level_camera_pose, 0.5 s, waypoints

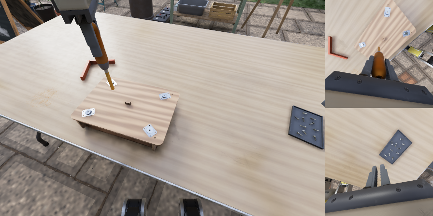R 426 278 236, 0 100 -1, 96 1 28, 10. L -154 182 327, 0 100 0, 17 0 -99, 30. Base. Head 0 52. Camera 445, 0 79 62, 100 0 0
R606570309500600499596501528010 L461546332500600500517500401030 B500500500 E500500

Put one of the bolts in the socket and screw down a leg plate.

R627585312500600501599500486010 L461545332500600500517500401000 E499500
